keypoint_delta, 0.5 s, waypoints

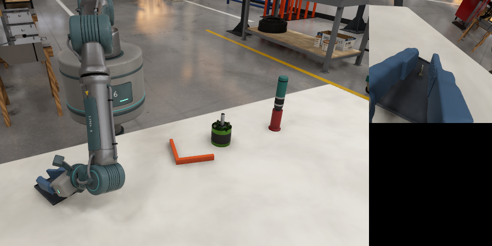R -393 594 711, -80 37 47, 48 -9 87, 22. Base. Camera 635, 0 50 87, 100 -1 0

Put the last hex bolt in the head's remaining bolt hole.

R496515498504499507497500495
